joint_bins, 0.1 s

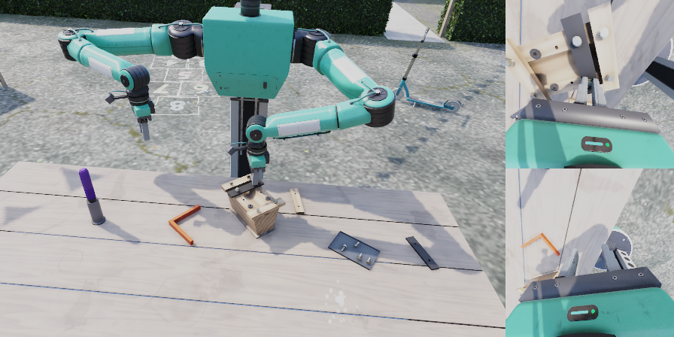R joints 70 82 -78 140 -97 87 117, 361 -344 1013, 0 1 -100, -87 -50 0, 46. L joints 82 28 -107 117 -107 75 -164, 438 61 898, 0 0 -100, -97 -23 0, 9. Torso joints 705. Base. Camera 1412 95 1659, -81 -4 -59, -7 100 4

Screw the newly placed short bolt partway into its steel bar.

128 128 128 128 128 128 128 107 128 128 128 128 128 128 128 17 128 128 128 128
